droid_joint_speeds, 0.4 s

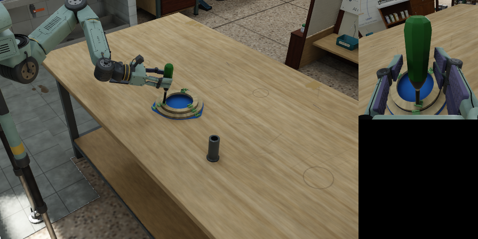R joints -24 110 98 136 157 80 -97, 683 -327 170, 87 -40 -29, -46 -87 -17, 52. Torso joints 577. Base. Camera -43 -1311 927, 49 61 -62, 78 -63 0

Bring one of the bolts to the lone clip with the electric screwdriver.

[-0.01, 0.00, 0.00, 0.00, 0.01, 0.00, 0.00, 0.65, 0.000, 0.000, 0.000, 0.000]
